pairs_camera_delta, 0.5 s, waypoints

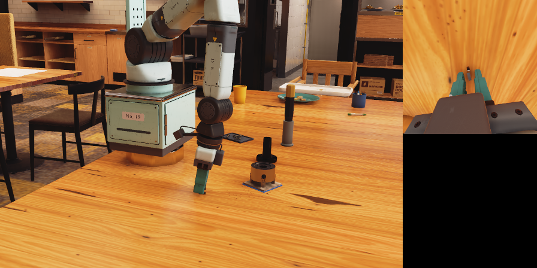R -4 146 1257, -18 94 29, -16 26 -95, 20. Camera 498, 1 -96 -27

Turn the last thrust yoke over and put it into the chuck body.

position x=-13 y=-1 z=+1 rotation rx=-5.5 ry=+9.1 rz=-33.2
